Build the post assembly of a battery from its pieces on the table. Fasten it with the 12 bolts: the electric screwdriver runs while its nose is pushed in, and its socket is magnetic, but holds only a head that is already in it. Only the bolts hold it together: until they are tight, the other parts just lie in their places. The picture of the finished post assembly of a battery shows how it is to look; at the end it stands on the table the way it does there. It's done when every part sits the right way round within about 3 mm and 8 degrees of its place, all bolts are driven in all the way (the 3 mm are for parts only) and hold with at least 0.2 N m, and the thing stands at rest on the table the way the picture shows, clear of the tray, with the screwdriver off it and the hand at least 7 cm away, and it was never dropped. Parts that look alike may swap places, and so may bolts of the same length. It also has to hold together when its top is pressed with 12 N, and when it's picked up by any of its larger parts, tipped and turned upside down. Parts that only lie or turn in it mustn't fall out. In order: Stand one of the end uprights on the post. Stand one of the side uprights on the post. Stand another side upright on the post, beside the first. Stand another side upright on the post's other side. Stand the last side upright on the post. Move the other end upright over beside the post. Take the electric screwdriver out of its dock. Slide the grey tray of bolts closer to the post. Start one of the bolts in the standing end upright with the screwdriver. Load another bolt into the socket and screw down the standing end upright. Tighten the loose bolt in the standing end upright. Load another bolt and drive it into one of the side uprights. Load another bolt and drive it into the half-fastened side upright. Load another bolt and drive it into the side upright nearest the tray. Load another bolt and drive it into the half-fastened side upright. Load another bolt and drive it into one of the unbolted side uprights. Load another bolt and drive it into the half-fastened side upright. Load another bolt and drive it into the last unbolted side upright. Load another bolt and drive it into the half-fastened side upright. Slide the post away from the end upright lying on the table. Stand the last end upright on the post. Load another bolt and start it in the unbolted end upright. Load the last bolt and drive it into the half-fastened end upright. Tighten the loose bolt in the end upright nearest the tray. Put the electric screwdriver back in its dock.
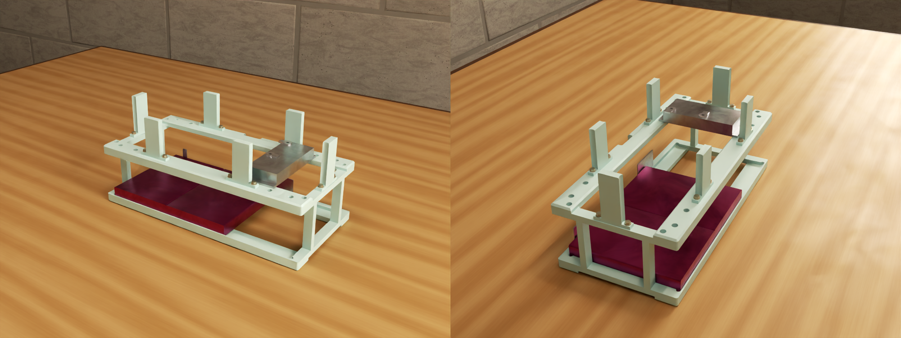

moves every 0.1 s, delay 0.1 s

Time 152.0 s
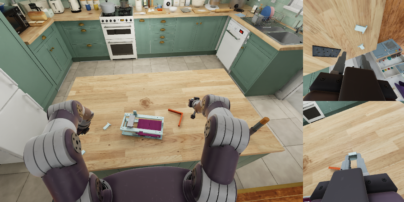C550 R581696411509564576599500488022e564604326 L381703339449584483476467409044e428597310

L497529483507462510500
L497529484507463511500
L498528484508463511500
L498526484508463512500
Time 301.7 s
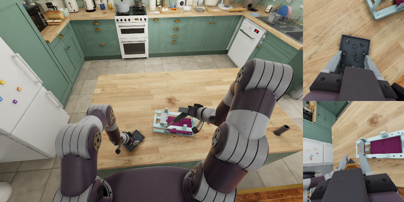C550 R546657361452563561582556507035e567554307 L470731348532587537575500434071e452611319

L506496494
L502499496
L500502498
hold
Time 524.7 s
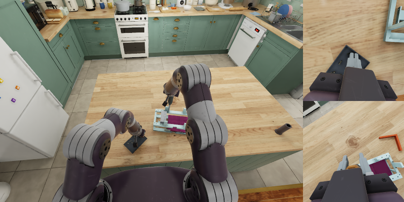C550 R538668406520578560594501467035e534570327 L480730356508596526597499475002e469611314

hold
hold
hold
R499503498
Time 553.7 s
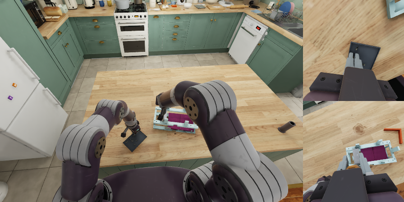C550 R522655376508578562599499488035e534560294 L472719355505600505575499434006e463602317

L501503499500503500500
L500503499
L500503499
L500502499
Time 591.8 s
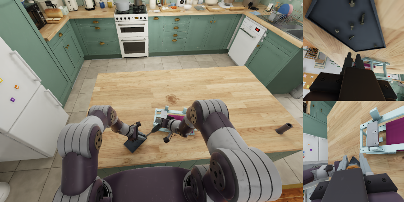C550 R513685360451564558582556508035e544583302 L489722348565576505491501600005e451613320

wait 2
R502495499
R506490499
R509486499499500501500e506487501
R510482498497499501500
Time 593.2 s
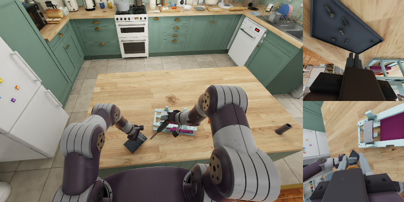C550 R521675357448574542582557502035e550569303 L487725345550586494529490595006e456611321

R508489495494498494500 L493500495510531514500
R507489495495498494500 L493501495510532513500
R507490497496499494500 L493501495510533513500
R507491499496499493500 L493500496509534513500
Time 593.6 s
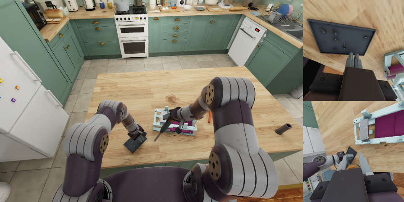C550 R525670355454582533587549499035e550562303 L484725343527596490571487569006e463607321

R506491502498499493500 L493500497509534512500
R505492506499500493500 L493500496509535510500
R504493507500500492500 L494499496509537509500
R504493507501500492500 L494500496509539508500
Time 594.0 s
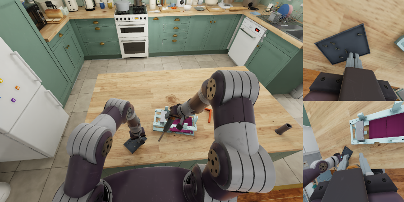C550 R528667356462588530592540499035e548557303 L480726342506600495597495523006e470604320

R504492506502500492500 L495500496508540506500
R505492507502501492500 L496499495507541503500
R504492507502501493500 L496499495506541501500
R504492507503501493500 L496500495505540498500
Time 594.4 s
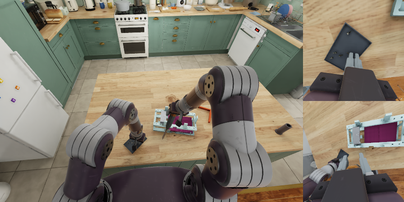C550 R530665360474591532596528500035e546554303 L478726341499600507593504464006e473602318

R504492507504502493500 L497500494503540495500
R504493506504502493500 L497500493502538493500
R504493507504502494500 L498500493502536491500
R504493506504503494500 L499500492502536489500
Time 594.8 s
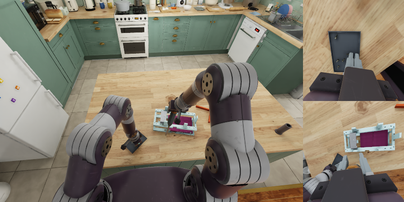C550 R532662364485591538599517499035e544552302 L477726339510599510556502417006e469601322

R504492506505503495500 L499500490501534489500
R504492506506503495500 L498499491501531490500
R504493506506503495500 L498499493501525492500
R504493506506503496500 L499499495500517495500
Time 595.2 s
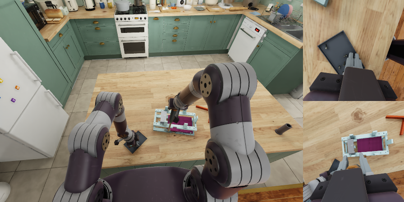C550 R534659367494589546599509495035e542551300 L477726336529596502509499400006e459602328

R504493506506502497500 L499499497500509498500
R504493506507502497500
R504493505507503497500
R503493505507503498500
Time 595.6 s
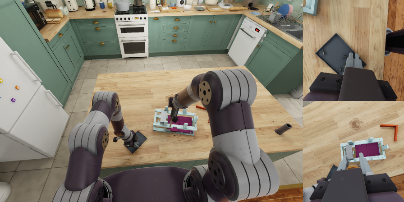C550 R536657371502583556600504492035e541554296 L476726335533594497492499400006e457603329

R498499505506503498500 L500500499
R492510505504502498500
R491515503502501499500
R493514500
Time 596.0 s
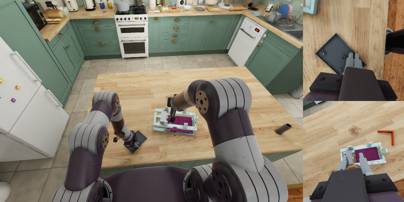C550 R535658374506578562599501488035e540558296 L476726335533594497492499400006e457603330

R496509498
R499503497500500500500
R500500498
hold
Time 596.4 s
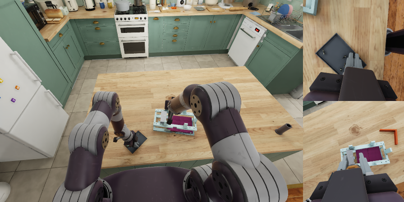C550 R533662374506578563599501488035e539562297 L476727335533594497492499400006e457603329

L500499499
hold
R500498498
hold
hold
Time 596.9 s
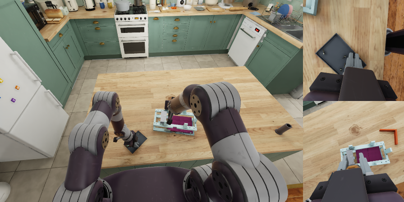C550 R533663375506578562599501488035e539562297 L476726335533594497492499400006e457603329

hold
hold
hold
hold
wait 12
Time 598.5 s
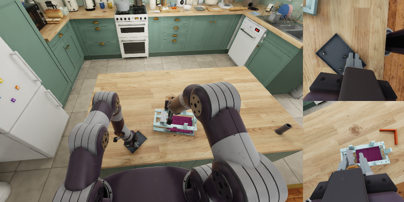C550 R533663375506578562599501488035e539562297 L476726335533594497492499400006e457603330

hold
hold
hold
hold
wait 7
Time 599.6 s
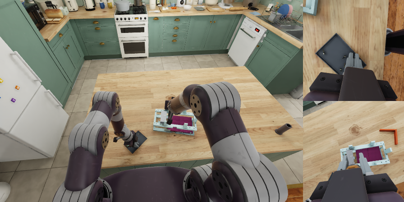C550 R533663375506578562599501488035e539562297 L476726335533594497492499400006e457603330

hold
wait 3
L500500499
L500501498
L500502498500500499500
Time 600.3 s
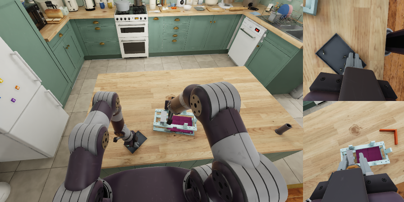C550 R533663375506578562599501488035e539562297 L476727335533594497492499400006e457603330

L501502498
L501502499
L500503499
L500503498
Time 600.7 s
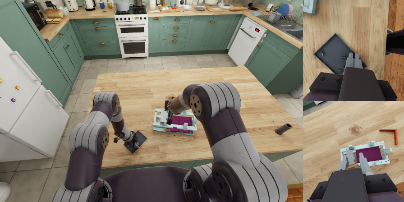C550 R533663375506578562599501488035e539562297 L477728335534594497492499400006e457604330

L500502498
L500501499501500500500
hold
L500500499
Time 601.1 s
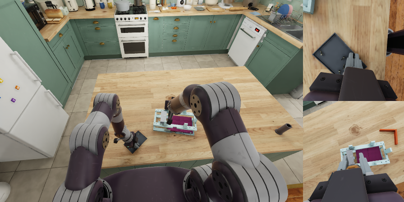C550 R533663375506578562599501488035e539562297 L477729335534594497492500400006e457606330

L500501499
L500501499
L500501499
L500499499
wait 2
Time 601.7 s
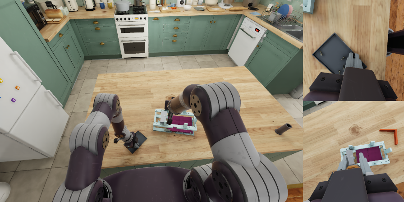C550 R533663375506578562599501488035e539562297 L477729335534594497492500400006e457606330

hold
hold
hold
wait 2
L499500499500500500494
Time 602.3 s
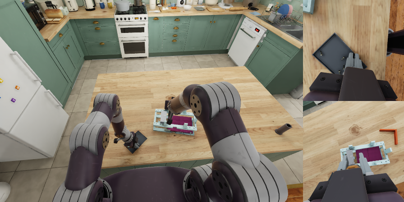C550 R533663375506578562599501488035e539562297 L477729335534594497492500400006e457606330

hold
hold
hold
hold
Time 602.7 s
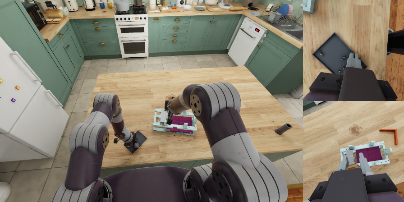C550 R533663375506578562599501488035e539562297 L476729335534594497492500400002e456606330

hold
hold
hold
hold
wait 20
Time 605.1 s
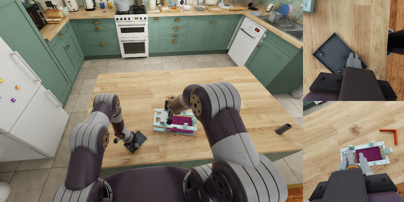C550 R533663375506578562599501488035e539562297 L476729335534594497492500400002e456606330

hold
hold
hold
hold
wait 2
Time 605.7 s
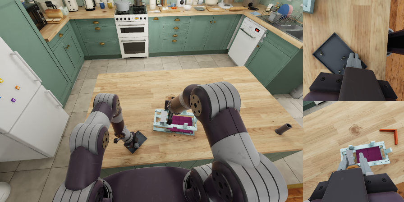C550 R533663375506578562599501488035e539562297 L476729335534594497492500400002e456606330

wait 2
R499499499
R497499499
R497499499
R497500499
R498501499
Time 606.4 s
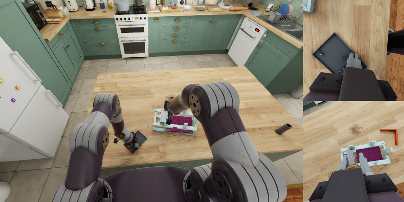C550 R532663375507578562599501488035e538562297 L476729335534594497492500400002e456606330

R499501499
R500501498
R500501498
hold
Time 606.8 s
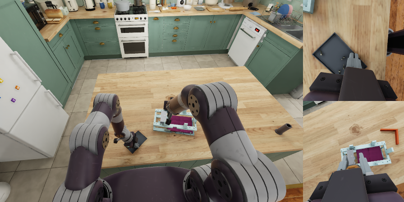C550 R532664375507578562599501488035e538563298 L476729335534594497492500400002e456606330

R500500499
hold
R500500498
hold
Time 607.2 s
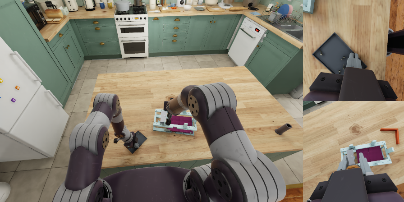C550 R532665375507578562599501488035e538564298 L476729335534594497492500400002e456606330

R500500499
R500500499
R499500498
R499500498
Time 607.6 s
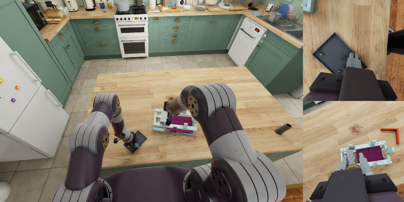C550 R532665375507578562599501488035e538565299 L476729335534594497492500400002e456606330

hold
R500500499
hold
R500500498
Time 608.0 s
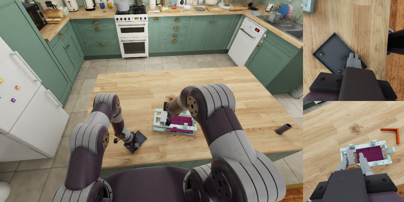C550 R532666375507578562599501488035e538565299 L476729335534594497492500400002e456606330

hold
R500500498
R500498499 L500499499
hold
